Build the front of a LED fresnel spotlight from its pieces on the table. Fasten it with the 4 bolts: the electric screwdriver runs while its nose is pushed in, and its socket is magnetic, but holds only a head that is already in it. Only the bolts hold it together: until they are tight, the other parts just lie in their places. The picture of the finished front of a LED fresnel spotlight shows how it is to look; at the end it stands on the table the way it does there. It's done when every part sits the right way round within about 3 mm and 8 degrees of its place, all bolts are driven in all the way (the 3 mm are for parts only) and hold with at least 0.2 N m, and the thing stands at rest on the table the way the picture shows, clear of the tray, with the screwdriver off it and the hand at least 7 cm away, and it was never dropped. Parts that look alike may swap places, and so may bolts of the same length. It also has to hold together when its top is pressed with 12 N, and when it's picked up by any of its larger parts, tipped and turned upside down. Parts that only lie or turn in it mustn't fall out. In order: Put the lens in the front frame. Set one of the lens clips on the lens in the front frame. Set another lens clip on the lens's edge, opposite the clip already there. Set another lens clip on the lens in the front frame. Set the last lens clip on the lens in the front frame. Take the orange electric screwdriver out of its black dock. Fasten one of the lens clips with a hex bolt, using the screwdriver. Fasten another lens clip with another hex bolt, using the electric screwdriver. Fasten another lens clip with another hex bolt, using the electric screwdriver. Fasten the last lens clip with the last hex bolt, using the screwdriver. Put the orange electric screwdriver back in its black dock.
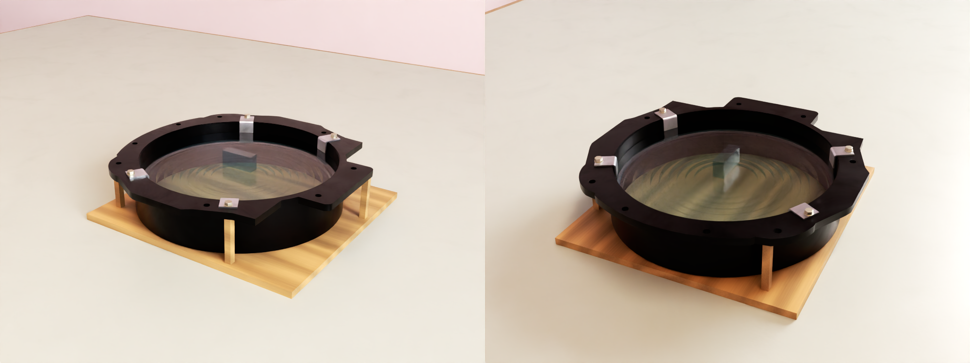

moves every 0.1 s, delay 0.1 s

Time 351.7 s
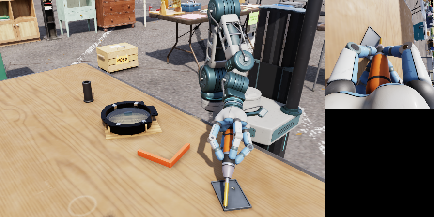C528 R549632424482555418403475505028t500476656i525500656m500523657r477500657e555545526

R501498501t498527484i464499477m492459472r544499465
R501499503499503497500t498527485i464499477m492459472r545499465
R501499503497509488500t498527484i464499477m492459471r545499464
R500499502496511484500t498527484i464499477m492459472r545499464e498503504
R500500500498506490500t498527485i464499477m492459472r545499465
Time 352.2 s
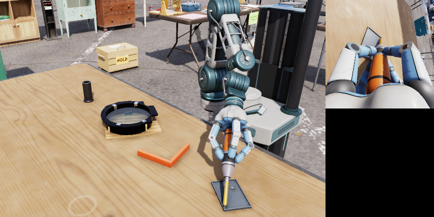C528 R549632425482555418402487513028t500476656i525500656m500523657r477500657e555545527

R500501500t498527485i464499477m492459472r545499465
R500501498500500499500t498527484i464499477m492459472r545499464
R500501498t498527484i464499477m492459472r545499464
R499500499t498527484i464499477m492459472r545499464
R500500499t498527484i464499477m492459471r545499464e500503501
